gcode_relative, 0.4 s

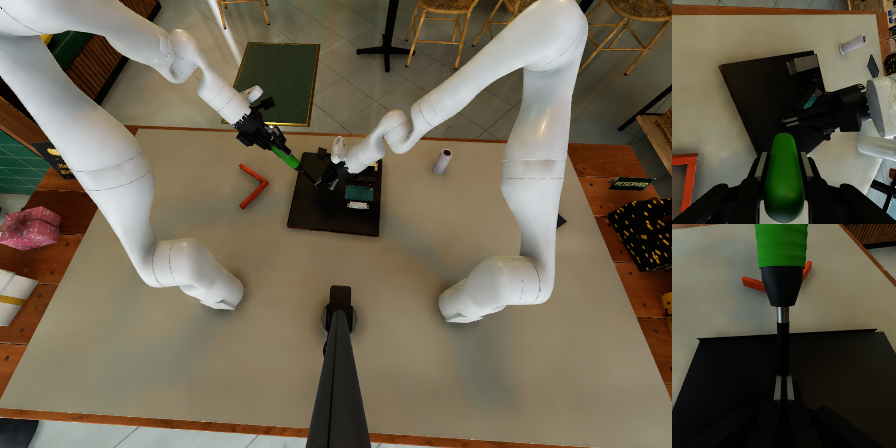R 425 79 65, 1 66 -75, 99 -8 -6, 2. L 441 196 191, -7 -57 -82, -35 -75 56, 32. Camera -98 3 805, 45 2 -89, 5 -100 0

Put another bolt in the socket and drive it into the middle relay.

T1 G91 G1 X-0.2 Y-0.2 Z-1.4 A0.0 B0.0 C0.0 S5.4
T2 G91 G1 X0.0 Y0.0 Z0.0 A0.0 B0.0 C0.0 S21.7
